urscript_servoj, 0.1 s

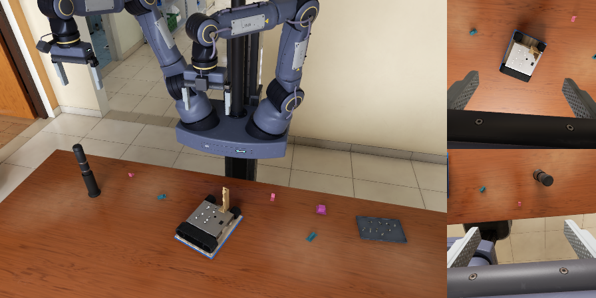R joints -3 5 -14 71 -19 100 -15, 389 -396 470, 0 0 -100, 0 -100 0, 110. L joints -46 24 -4 80 -13 91 44, 378 -3 429, 0 1 -100, 0 100 1, 110. Torso joints 535. Base. Camera 1143 244 915, -76 -20 -62, -24 97 -1
servoj([-0.0537, 0.0901, -0.2512, 1.2378, -0.3241, 1.7394, -0.2622]) # right
rq_move(1) # right
servoj([-0.8114, 0.4122, -0.0660, 1.3953, -0.2276, 1.5795, 0.7728]) # left
rq_move(0) # left
set_torso([0.535])
set_base([0.000, 0.000, 0.0000])

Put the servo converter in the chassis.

servoj([-0.0642, 0.0693, -0.2432, 1.3382, -0.3272, 1.6700, -0.2206]) # right
rq_move(86) # right
servoj([-0.7767, 0.3830, -0.0721, 1.4703, -0.2375, 1.5259, 0.7176]) # left
rq_move(93) # left
